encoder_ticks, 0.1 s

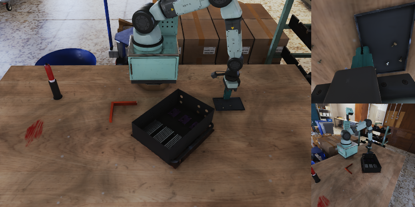R joints -68 58 1 107 -1 15 -21, 159 389 15, -1 0 -100, 100 2 -1, 3. Camera 1176 1 897, -74 1 -67, 1 100 0
1270,2708,2057,3267,2039,2219,1804,3

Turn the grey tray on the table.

1256,2714,2042,3250,2068,2228,1846,0
